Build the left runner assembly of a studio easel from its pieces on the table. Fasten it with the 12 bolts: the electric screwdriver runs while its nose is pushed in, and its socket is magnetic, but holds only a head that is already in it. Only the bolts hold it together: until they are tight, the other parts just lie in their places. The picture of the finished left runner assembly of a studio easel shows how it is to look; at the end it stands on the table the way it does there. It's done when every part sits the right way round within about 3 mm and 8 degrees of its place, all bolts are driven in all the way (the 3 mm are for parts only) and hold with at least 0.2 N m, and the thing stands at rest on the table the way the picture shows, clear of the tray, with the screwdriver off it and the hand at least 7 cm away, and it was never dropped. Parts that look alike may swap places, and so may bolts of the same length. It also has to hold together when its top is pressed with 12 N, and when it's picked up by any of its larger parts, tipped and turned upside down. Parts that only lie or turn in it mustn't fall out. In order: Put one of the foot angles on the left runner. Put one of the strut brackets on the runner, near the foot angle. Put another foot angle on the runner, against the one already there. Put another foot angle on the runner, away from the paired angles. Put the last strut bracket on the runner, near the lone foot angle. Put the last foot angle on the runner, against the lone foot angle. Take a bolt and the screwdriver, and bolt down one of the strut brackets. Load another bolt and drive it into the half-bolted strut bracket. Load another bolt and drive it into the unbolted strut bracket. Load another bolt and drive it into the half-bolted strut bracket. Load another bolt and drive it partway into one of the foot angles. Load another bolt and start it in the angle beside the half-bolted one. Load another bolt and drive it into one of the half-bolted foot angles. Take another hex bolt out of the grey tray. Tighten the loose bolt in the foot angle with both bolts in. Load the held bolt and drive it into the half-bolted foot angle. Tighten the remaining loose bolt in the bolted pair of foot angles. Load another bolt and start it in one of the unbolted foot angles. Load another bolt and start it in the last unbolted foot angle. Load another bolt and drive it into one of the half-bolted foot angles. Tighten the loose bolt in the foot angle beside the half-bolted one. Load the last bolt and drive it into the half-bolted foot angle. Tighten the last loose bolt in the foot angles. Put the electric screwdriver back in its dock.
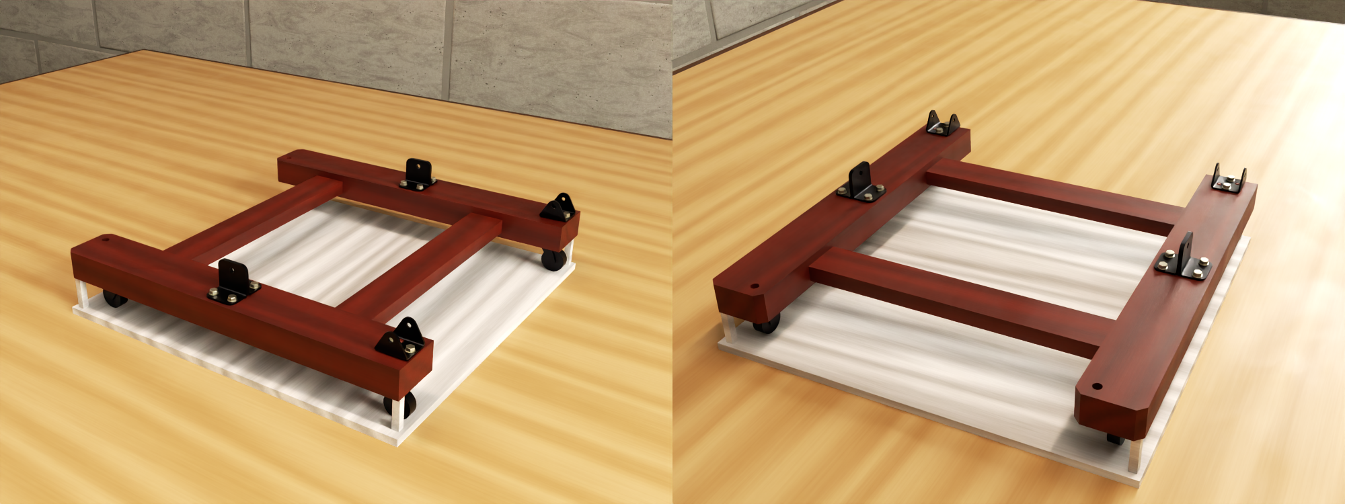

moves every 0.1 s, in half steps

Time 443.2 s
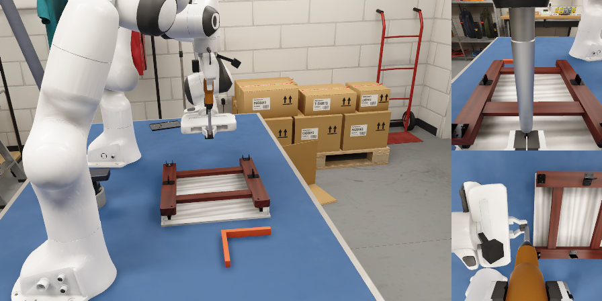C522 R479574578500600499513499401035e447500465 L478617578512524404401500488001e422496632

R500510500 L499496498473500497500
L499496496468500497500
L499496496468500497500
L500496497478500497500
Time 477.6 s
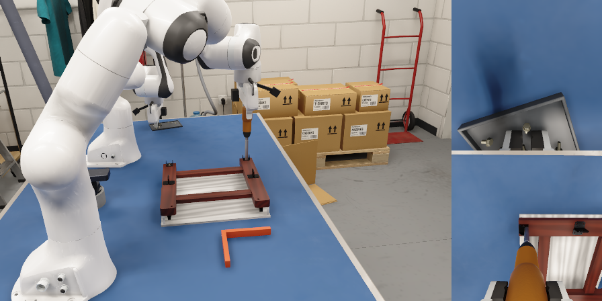C522 R511597570499600499513499401035e463512466 L405650707500600500501500600008e396501660

hold
hold
hold
hold
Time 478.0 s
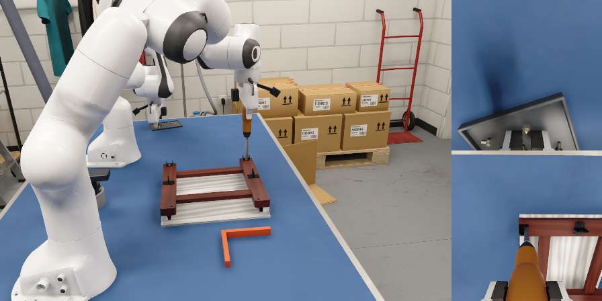C522 R511597570499600499513499401035e463512466 L405650707500600500501500600008e396501660

hold
hold
hold
R500500500 L500500500
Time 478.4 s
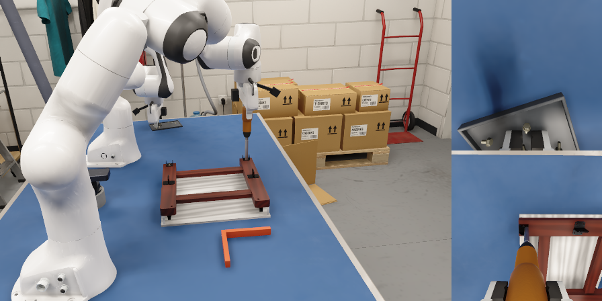C522 R511597570499600499513499401035e463512466 L405650707500600500501500600008e396501660

R500494500 L499498498
R500488500
R500480500
R500466500
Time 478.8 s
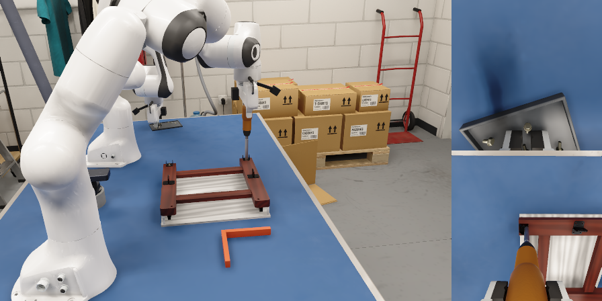C522 R511596570499600499513499401035e462511465 L405650707500600500501500600008e396500660

R500462500 L501500502500500500492
R499468498
R494474499 L500500500
R482468503
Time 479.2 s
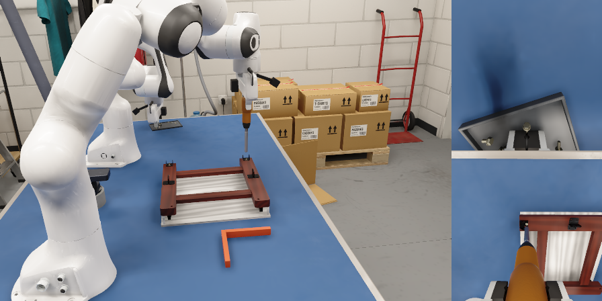C522 R510589570500600499513499401035e460509464 L405650707500600500501500600002e396501660

R472456509
R455442513
R443438517500500497500 L500498500
R433440517e465474493 L502492499
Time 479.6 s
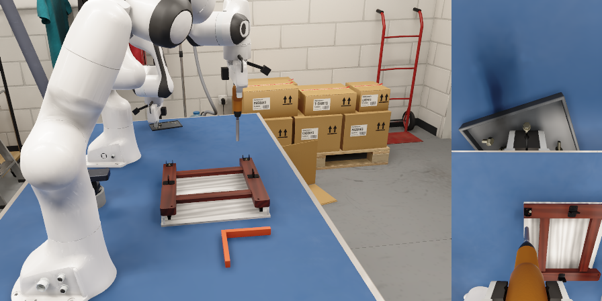C522 R501578572501600500513499401035e454504464 L405650707500600500501500600002e396500660

R429444515 L506484495500498500500
R428452513500500500500 L517472490497494500500
R427460516500500497500 L529466479493490500500
R436476515 L546464471487486500500
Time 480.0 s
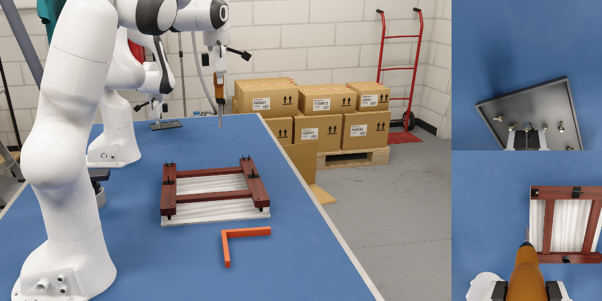C522 R486567576502600500513500401035e446499463 L408645705501600498497502600002e396497653

R451488514 L558470464483480500500
R470500507 L565478460480478500500
R484504505 L568484457480476500500
R494504502 L571484455478476501500
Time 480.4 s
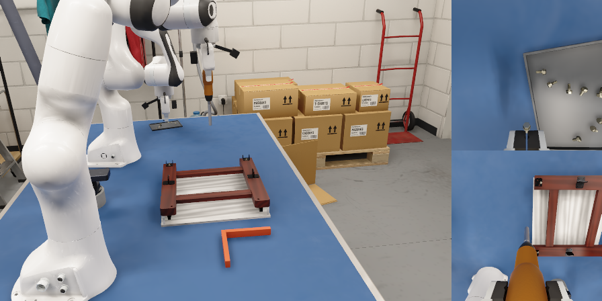C522 R479567577503600500513499401035e444498463 L419640697502599487483513598002e399493646

L573486454480478503500
L571488455480478503500
L571488458480476503500
L572486457480476503500
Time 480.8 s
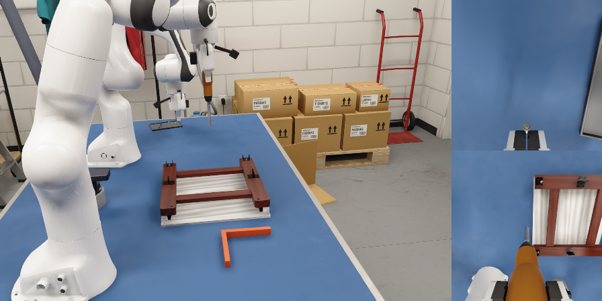C522 R478567578503600500513499401035e444498463 L436637687503596471463528589002e402492643

L573486454478478504500
L570486453479478505500
L568488454479478505500
L570488456479478508500
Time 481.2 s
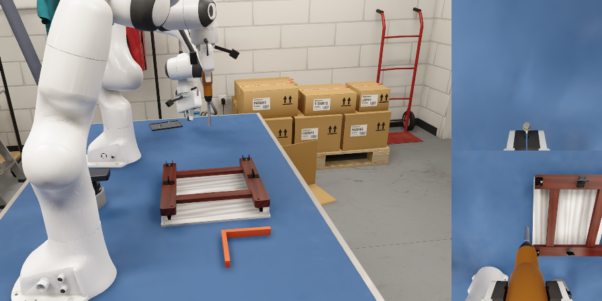C522 R478567578503600500513499401035e444498463 L451634677505591458447538576002e406493642

L570488456479478508500
L566488451479480508500
L561486448479480508500
L556486441477480509500
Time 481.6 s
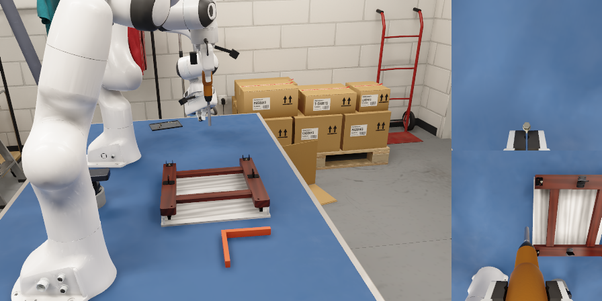C522 R478567578503600500513499401035e444498463 L465631666506584446434544561002e410494642

L548488437477480509500
L538488427478480511500
L529488421480480513500
L521488420478482514500
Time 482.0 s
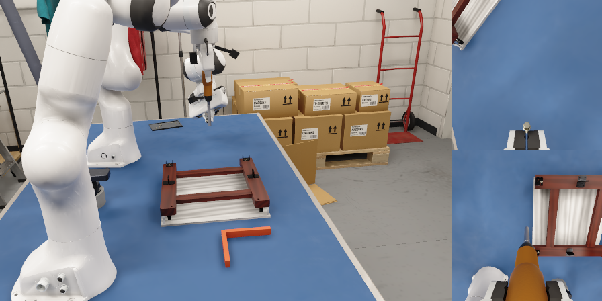C522 R478567578503600500513499401035e444498463 L473629653508576436423545545002e413494640

L513488420477484512500
L508486420478484514500
L502486419478484514500
L502486422477484517500
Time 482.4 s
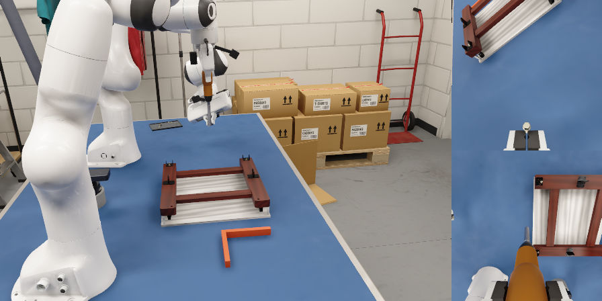C522 R478567578503600500513499401035e444498463 L476626634509565425413542525002e413493637

L503486420477484517500
L505486419477486517500
L504488418477488517500
L505488419477488517500
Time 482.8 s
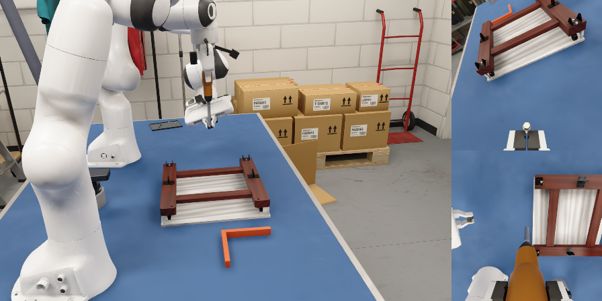C522 R478567578503600500513499401035e444498463 L476623618510555417406534511002e414493633

L505490419477488517500
L504488418477488519500e510504500
L503486416477490519500
L504484418477490519500
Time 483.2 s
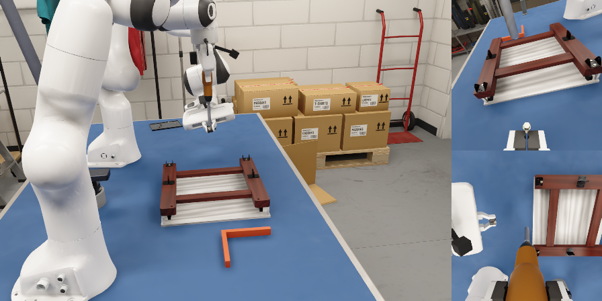C522 R478567578503600500513499401035e444498463 L477620598511541409402519496002e417493632

L504484418477492519500
L503486423479492518500
L503488430482494516500
L503492450486496511500
